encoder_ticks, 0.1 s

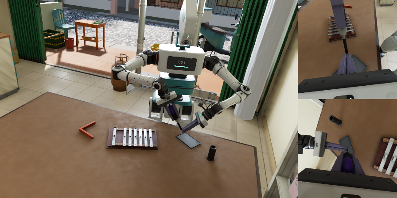R joints 79 39 -81 102 -83 67 54, 454 -33 938, 0 50 -87, 11 -86 -50, 30. L joints 57 43 -75 97 -82 52 -51, 451 37 840, 0 -70 -72, -100 0 0, 2. Torso joints 367. Base. Camera 1704 -251 1703, -89 3 -46, -2 100 9
2946,2489,1125,3214,1099,2812,2665,30,2692,2541,1193,3155,1116,2636,1468,2,367,0,0,2048

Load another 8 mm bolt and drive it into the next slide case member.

2945,2488,1125,3214,1099,2811,2665,21,2690,2542,1194,3157,1117,2633,1466,17,367,0,0,2048
